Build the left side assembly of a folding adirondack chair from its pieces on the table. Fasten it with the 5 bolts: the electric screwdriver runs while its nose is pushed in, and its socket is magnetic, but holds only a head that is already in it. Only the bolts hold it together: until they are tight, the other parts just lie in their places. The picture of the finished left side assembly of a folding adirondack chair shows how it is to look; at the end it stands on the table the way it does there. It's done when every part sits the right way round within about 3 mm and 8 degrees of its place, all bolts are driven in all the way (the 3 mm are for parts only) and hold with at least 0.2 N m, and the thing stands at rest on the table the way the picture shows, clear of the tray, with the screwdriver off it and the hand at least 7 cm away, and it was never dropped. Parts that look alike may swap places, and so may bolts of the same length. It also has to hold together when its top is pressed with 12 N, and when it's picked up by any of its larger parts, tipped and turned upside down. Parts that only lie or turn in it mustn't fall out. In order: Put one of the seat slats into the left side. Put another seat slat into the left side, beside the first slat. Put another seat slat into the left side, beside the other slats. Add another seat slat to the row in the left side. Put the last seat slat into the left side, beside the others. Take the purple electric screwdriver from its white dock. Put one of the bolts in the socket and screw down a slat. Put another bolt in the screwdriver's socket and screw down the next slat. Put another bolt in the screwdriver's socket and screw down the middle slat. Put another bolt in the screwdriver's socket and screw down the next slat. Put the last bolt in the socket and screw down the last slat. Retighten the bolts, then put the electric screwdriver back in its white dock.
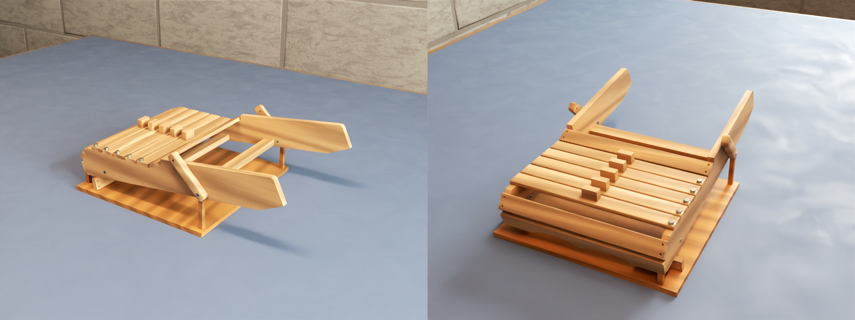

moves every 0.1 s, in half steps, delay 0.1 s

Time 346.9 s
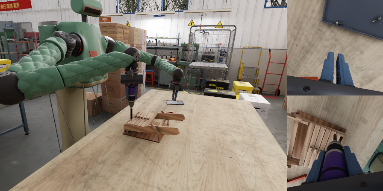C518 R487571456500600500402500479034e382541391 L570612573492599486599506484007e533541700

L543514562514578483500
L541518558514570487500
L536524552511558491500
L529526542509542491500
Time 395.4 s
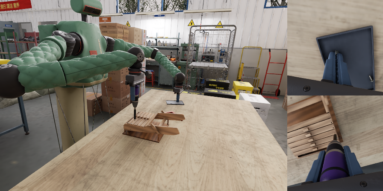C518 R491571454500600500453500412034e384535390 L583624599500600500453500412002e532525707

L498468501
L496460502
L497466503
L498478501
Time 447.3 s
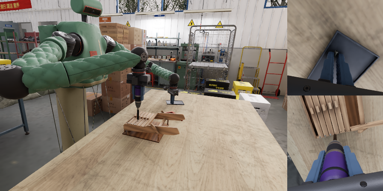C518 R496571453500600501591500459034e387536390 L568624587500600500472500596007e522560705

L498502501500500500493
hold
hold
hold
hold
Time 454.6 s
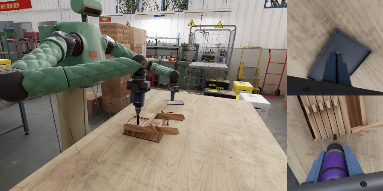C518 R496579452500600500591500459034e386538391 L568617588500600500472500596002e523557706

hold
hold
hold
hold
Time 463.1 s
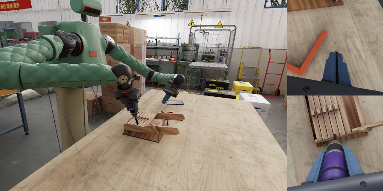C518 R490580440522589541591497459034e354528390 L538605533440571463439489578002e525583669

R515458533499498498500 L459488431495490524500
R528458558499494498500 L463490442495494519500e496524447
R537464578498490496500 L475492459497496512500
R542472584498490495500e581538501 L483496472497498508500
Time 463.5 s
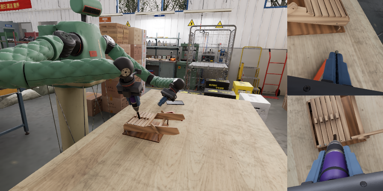C518 R494573448521589541592496462034e363532389 L530604519431559457437481575002e524588660

R542478586498488495500 L490496487
R541480589498488495500
R540482591499488492500
R541484593499486492500
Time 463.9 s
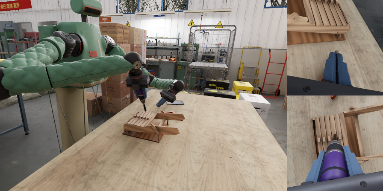C518 R502570463521589541595492468034e376537390 L528604516430557456437480575002e524589658

R541488589497486493500
R543490588497488493500
R541494589498490495500e597530527
R538496582498492496500
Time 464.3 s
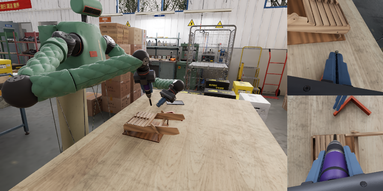C518 R511568482522588542597486478034e394545394 L528604516430557456437480575002e524589658

R534500572498492496500
R529504560
R519510542499498498500
R511510526
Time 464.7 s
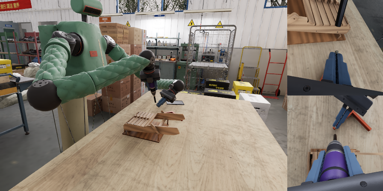C518 R519569497522588542597484483034e411550400 L528604516430557456437480575002e524589658

R504506514
R501500506
hold
hold
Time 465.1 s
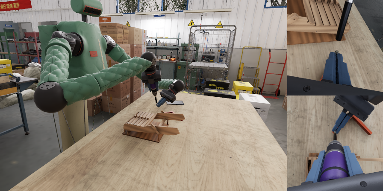C518 R520571500522588542597484483034e412551400 L528604516430557456437480575002e524589658

hold
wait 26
R501500506
R505508515
R506512519
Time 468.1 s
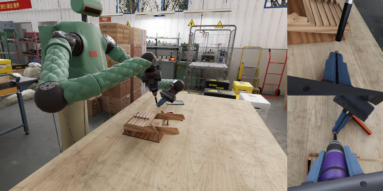C518 R521572501522588541597484483034e413552401 L528604516430557456437480575002e524589658

R503512516
R500506511 L499496503
hold
hold
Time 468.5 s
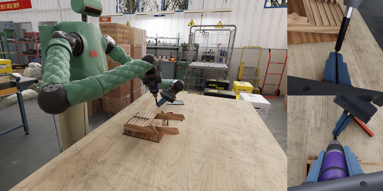C518 R521575503522588542597484483034e414553402 L528603516430557456437480575002e524589658

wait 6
R499496503
R499498503
R500500504
hold
R500498504499496498500
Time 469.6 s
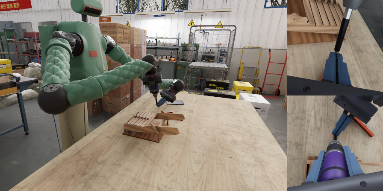C518 R521575503522588542597484483034e415554402 L528603516430557456437480575002e524589658

R499496503495476489500
R499496503488450477500
R499498503484436470500
R500498504484432468500
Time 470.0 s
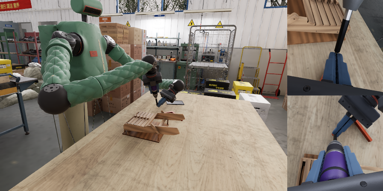C518 R522575503522588542596473507034e415553402 L528604516430557456437480575002e524589658

R500498504484430468500
R500498504481430467500
R500498504483430466500
R499496503483430466500
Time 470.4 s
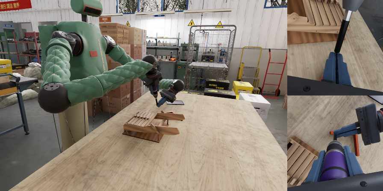C518 R522575503521588542577458549034e415552402 L528603516430557456437480575002e524589658

R499498503484430468500
R500498504482432469500
R500498504481430467500
R500498504484440470500
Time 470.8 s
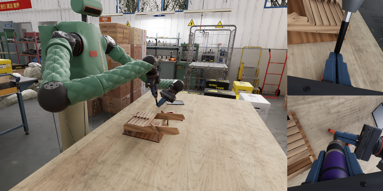C518 R522576503521588542526454585034e416551401 L528604516430557456437480575001e524589658

R497498503493466484500
R497498503498490495500
hold
hold
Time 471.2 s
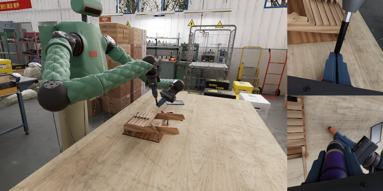C518 R522576503522588542502457590034e415550401 L528604516430557457437480575002e524589658

Re509520511
hold
hold
hold
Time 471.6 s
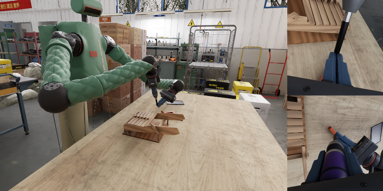C518 R522576503522588542502457590034e415552402 L528604516430557457437480575002e524589658

hold
L498496501500498500514
L498496501500498500510
hold
L499498503
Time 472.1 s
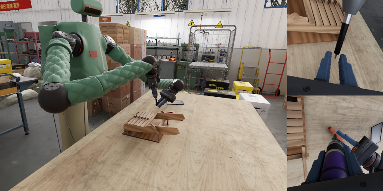C518 R522576504522588542502457590034e415552402 L528603516431557456436480574012e524589658

R498490501
R496480495
R493470490
R491468489
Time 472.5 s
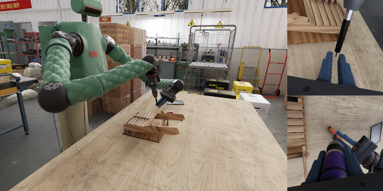C518 R522574503522588542502457590034e415552401 L528604516431557456436480574012e524589658

R492474492
R497482497
hold
hold
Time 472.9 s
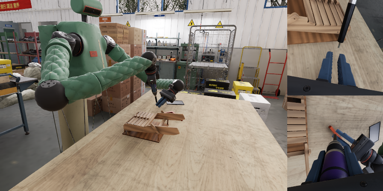C518 R521570501522588542502457590034e414549400 L528604516431557456436480574012e524589658

hold
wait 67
R498494501 L499496503
R495484493498500501500 L505484507
R490474483495500502500 L511468510
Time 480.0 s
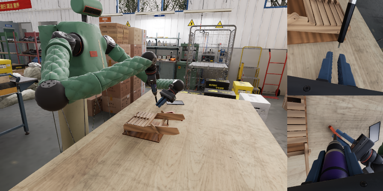C518 R520570501522588542502457590034e414549400 L528603516431557456436480574012e524589658

R483470462491500504500 L520448515
R475472443487500506500 L526434519
R469476430485500506500 L532424523
R468480429483500510500 L530424524
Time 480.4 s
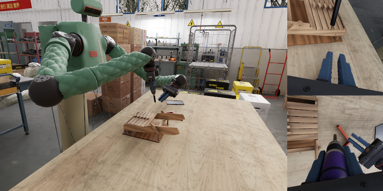C518 R516565490518592534504465593034e409543396 L534591520431557456436480574012e528583660

R470484428481500511500 L527432521
R471486430477500512500 L523442518
R471490430477500512500 L519454513
R471490430477500512500 L514466511
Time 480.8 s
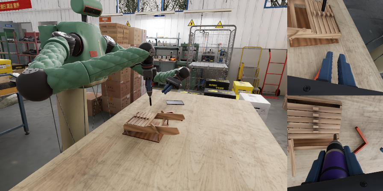C518 R511563476511597522506477597033e404538394 L539580523431557456436480574012e530579661

R470496428479500512500 L506480508
R468500429479500512500
R470506432482500508500
R474510435484500507500
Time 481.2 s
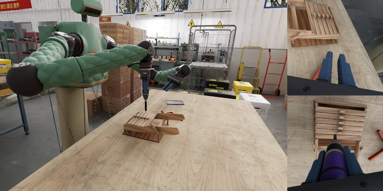C518 R504564459503600506507494600034e397532391 L540577524431557456436480574012e532577661

R477520449490500507500
R483524462492500506500e484498498
R490524478
R497518493
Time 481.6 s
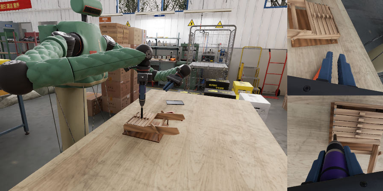C518 R501569450500600500507500600034e391530390 L540577524431557456436480574012e531576662

R498512501
hold
hold
hold
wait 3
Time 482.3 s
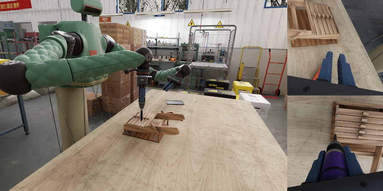C518 R501571450499600500507500600034e391531390 L540577524431557456436480574012e531576662

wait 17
R499498503
R499504503
R497508503
R497510503
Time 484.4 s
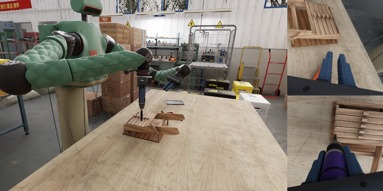C518 R501572450499600500507500600034e391532390 L540577524431557456436480574012e531576662

R499508503
R499508503
R499506503
R499504503
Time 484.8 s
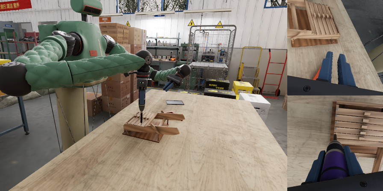C518 R501575450499600500507500600034e390533390 L540577524431557456436480574012e531576662

R499502503
R497500503
R497500503
hold
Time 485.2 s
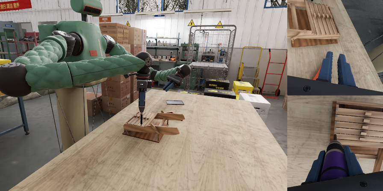C518 R501576450500600500507500600034e390533390 L540577524431557456436480574012e531576662

R499498503
hold
hold
hold
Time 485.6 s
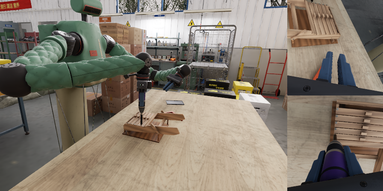C518 R501577450500600500507500600034e390533390 L540577524431557456436480574012e531576662

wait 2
R499496503
R499498503
R499502503
R499504503
R499504503
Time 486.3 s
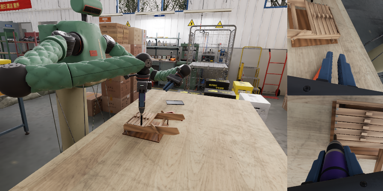C518 R501578450500600500507500600034e390533391 L540577524431557456436480574012e531576662

R497506503
R497508503
hold
R498504501
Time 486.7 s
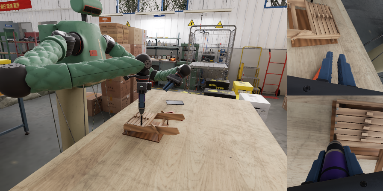C518 R501579450500600500507500600034e390534391 L540577524431557456436480574012e531576662

hold
hold
hold
R499504503
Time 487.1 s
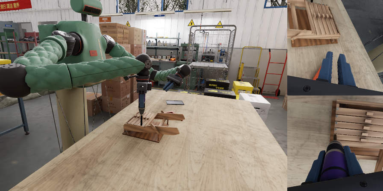C518 R501579450500600500507500600034e390534391 L540577524431557456436480574012e531576661

hold
hold
hold
hold
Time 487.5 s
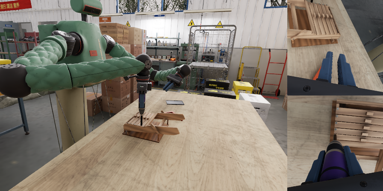C518 R501579450500600500507500600034e390534391 L540577524431557456436480574012e531576661

hold
R497504503
hold
hold
